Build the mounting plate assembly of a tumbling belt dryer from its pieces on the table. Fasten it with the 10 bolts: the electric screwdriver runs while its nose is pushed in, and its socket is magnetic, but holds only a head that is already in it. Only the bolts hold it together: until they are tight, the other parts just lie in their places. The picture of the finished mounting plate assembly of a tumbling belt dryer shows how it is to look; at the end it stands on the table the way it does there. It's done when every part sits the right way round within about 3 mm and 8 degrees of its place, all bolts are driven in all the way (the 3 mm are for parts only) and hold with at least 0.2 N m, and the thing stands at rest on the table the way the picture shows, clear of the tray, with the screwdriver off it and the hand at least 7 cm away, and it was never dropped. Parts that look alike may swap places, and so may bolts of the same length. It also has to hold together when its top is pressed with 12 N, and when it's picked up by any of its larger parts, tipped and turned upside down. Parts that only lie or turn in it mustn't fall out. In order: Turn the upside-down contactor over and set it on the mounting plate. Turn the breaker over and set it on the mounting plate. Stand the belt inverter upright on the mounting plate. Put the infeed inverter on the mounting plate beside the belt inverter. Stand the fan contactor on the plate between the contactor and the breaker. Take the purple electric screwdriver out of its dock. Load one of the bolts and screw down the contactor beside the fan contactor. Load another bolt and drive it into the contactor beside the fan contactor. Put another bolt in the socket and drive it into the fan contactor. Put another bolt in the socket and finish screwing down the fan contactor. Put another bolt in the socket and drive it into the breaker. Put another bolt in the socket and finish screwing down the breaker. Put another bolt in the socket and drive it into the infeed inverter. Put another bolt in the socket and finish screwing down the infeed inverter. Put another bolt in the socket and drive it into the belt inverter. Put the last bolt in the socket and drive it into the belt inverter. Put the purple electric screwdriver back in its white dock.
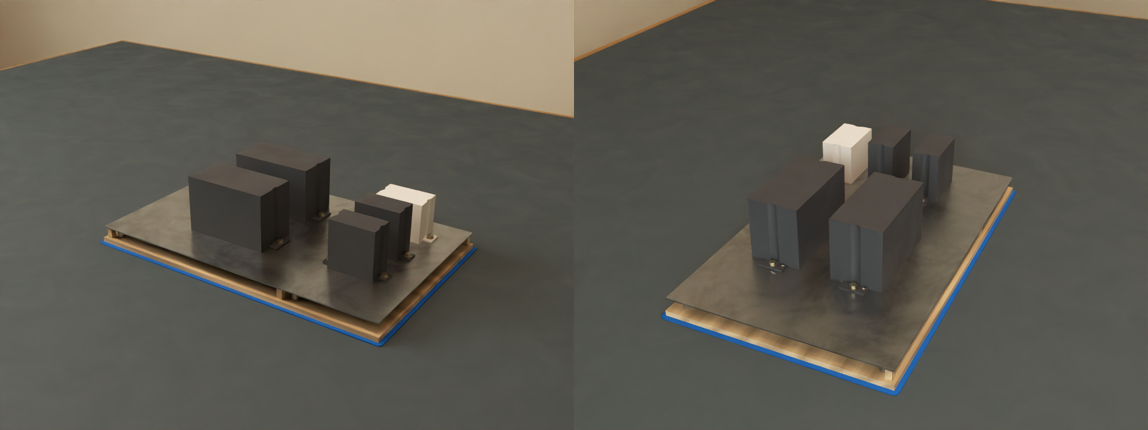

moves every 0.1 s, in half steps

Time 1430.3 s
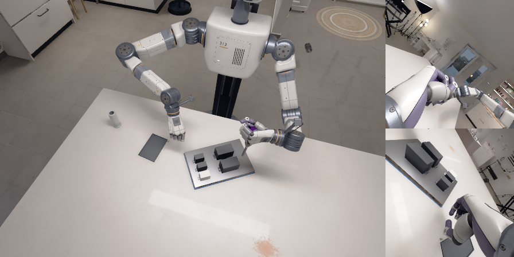C556 R486734398491600502536505407004t518533607i518561608m506543574r490540566l479539559e424672478 L553673378431500572572514568000t536435602i520463570m505465570r491471568l479472567e635721422

R400526531494502490500 L500498502500500498500
R400528531492504490500e479478590
R404528533492504492500
R408526529494504492500
R422528525496502492500
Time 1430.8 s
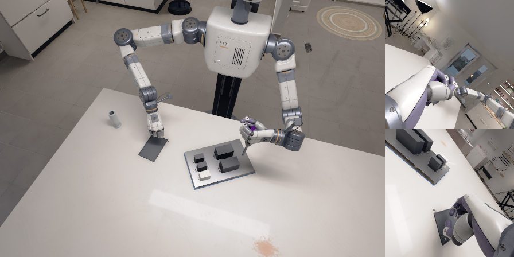C556 R461741405500600496534496406004t518533607i518561608m506543574r490540566l479539559e419667500 L553673379431500572572514568000t536435602i520463570m505465570r491471568l479472567e636721422

R438530519496502494500 L500500500
R458526511
R478520506
R492512504
hold
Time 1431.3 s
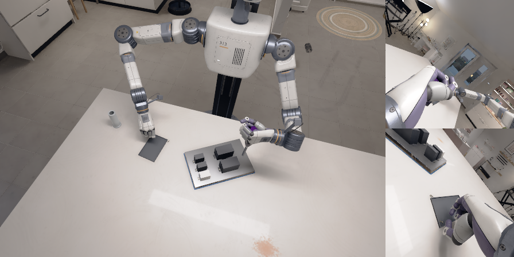C556 R452746408502600494533494406004t518533607i518561608m506543574r490540566l479539559e418667505 L553673378431500572572514568000t536435602i520463570m505465570r491471568l479472567e636721422

hold
hold
hold
R500500500498500498500
Lt498496497
R500500500500500500500 Lm500492487
